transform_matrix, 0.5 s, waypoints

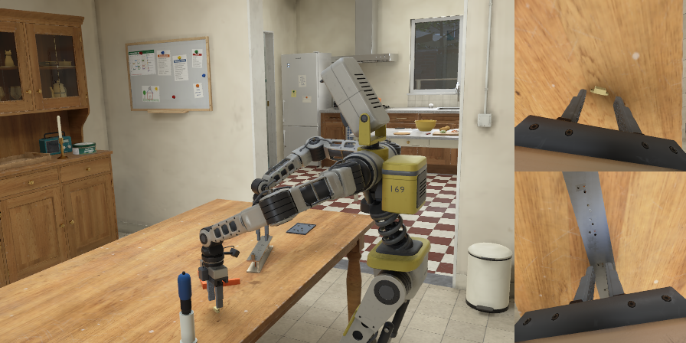R 492 -19 841, 0 0 -100, 95 31 0, 20. L 394 457 800, 0 0 -100, -85 52 0, 50. Base. Camera -454 1612 1481, 50 -85 -19, -87 -50 -4
right matrix: -0.314 0.949 0.001 0.492 0.949 0.314 0.001 -0.019 0.001 0.002 -1.000 0.841; gripper: 0.020
left matrix: -0.523 -0.852 0.002 0.394 -0.852 0.523 0.000 0.457 -0.001 -0.002 -1.000 0.800; gripper: 0.050
base: 0.000 0.000 0.000

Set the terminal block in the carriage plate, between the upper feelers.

right matrix: -0.313 0.950 0.001 0.493 0.950 0.313 0.001 -0.020 0.001 0.001 -1.000 0.846
